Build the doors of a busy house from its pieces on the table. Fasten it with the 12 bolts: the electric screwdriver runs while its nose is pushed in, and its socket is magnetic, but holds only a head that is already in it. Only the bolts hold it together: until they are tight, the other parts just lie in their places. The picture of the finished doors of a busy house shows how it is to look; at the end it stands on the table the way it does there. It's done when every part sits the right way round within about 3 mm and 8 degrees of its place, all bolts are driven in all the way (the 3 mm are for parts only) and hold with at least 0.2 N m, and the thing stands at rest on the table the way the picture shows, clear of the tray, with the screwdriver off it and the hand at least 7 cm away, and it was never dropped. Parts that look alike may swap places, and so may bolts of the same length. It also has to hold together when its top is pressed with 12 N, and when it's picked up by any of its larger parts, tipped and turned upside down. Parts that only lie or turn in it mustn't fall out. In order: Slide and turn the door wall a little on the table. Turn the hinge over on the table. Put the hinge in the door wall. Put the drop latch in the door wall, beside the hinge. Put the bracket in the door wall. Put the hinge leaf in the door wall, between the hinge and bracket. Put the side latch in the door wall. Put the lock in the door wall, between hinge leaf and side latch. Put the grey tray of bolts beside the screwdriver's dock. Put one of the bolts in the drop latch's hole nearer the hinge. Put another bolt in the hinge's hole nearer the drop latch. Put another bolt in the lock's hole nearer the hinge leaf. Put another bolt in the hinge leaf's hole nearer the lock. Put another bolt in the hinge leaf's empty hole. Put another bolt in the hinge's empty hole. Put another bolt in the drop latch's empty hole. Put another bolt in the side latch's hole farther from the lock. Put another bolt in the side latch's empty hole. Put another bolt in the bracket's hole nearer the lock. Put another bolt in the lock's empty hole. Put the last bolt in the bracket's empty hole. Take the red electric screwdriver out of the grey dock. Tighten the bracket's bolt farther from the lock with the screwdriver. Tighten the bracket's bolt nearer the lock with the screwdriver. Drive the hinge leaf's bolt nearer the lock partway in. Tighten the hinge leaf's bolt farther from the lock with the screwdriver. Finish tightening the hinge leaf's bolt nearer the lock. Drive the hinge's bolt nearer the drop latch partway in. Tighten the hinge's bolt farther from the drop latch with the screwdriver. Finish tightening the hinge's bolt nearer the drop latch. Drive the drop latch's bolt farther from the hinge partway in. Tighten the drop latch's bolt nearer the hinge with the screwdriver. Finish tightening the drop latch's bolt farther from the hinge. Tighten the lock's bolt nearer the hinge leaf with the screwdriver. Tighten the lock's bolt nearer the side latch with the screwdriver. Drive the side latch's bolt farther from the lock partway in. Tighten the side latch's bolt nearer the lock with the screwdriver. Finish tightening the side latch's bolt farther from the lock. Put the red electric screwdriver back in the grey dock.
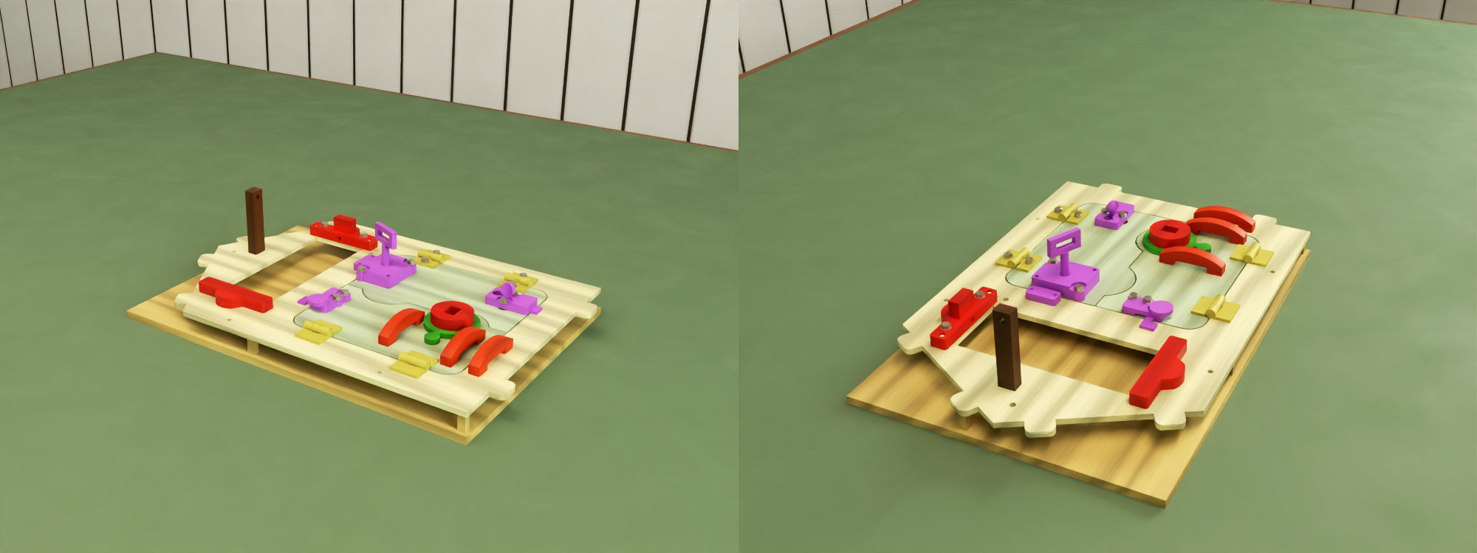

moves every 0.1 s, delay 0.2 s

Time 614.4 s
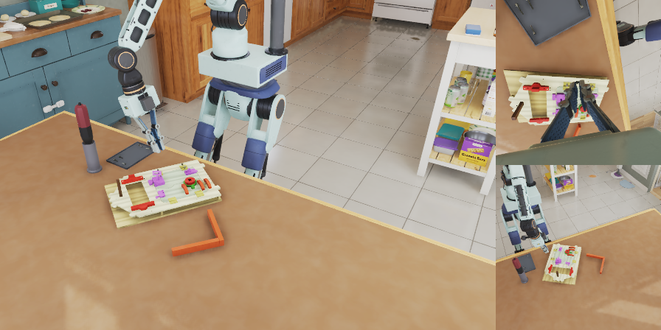C533 R430666538522597496566488574006e452536588

R527501485512503515500
R526502485512503515500
R525503486511503514500
R525505487510503514500
R523507489509503513500
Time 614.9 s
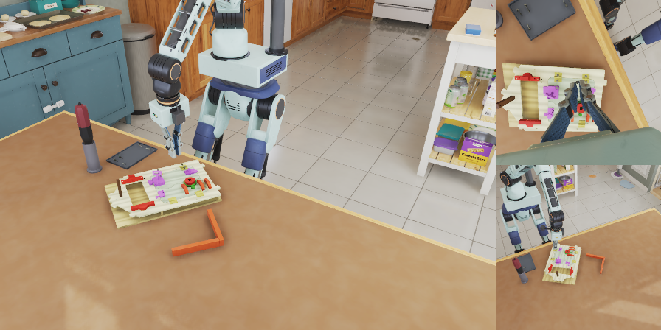C533 R444666530495598518573491568006e480541576

R519508490507502511500
R514510493506502509500
R509511495504501506500
R506512496502501504500
R503511498
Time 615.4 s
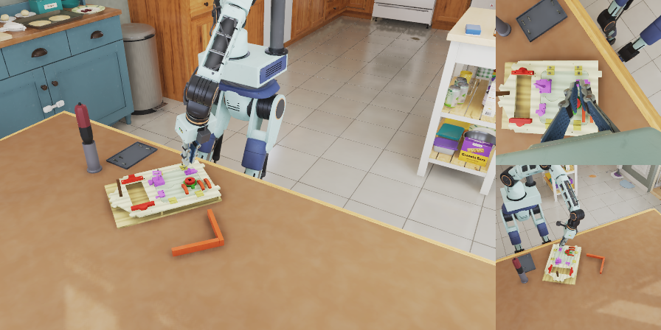C533 R455670525476591533577498563006e498555569

R501508500
hold
hold
hold
hold
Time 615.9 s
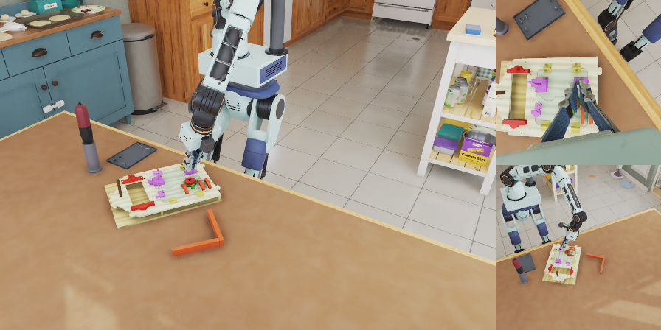C533 R456674524474590534578499563006e500561567

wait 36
R500502500
R501505500501499499500
R502507500
R502507500501500499500
R502506499
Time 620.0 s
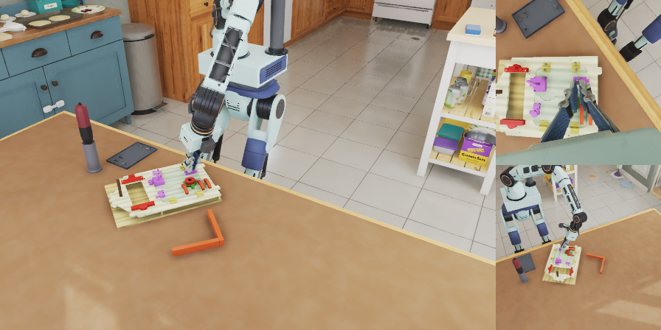C533 R456676524474590534577498563006e500562566

R500504499
hold
hold
hold
hold
hold
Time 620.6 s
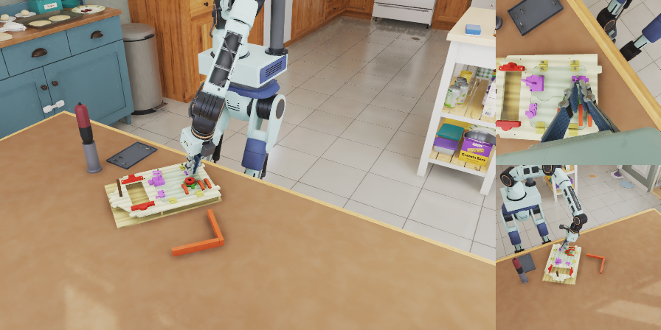C533 R456677524475590535577497563006e499563565

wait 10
R501500499499500501500
hold
R501499500500499501500
hold
R500500500
hold
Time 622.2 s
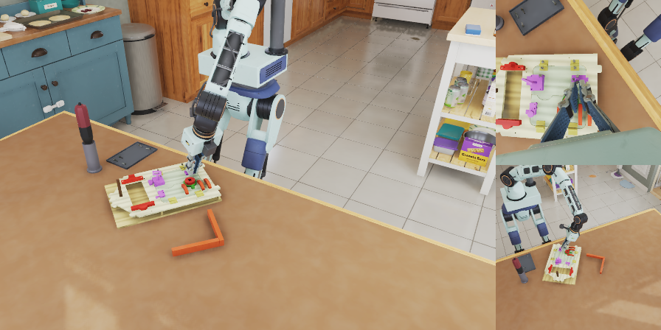C533 R457677523473590534577499564006e500563566

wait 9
R500500500499501499500
R499500500498501499500
hold
hold
hold
